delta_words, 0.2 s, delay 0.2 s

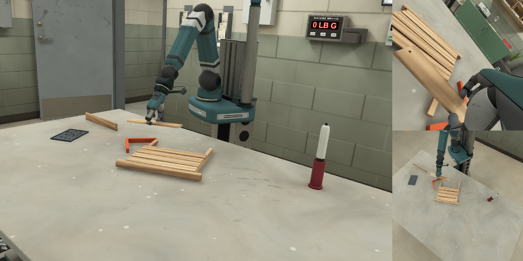R -156 414 1404, -6 100 3, -46 0 -89, 20, tips 16 23 107, 17 71 107, 7 45 63. Base. Camera 501, 2 29 96, 100 -6 0

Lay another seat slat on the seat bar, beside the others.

R right 76 down 5 near 55 tipnear 1 ccw 8 tipright 2 close 15t501511496i502490496m500500500 B500500500
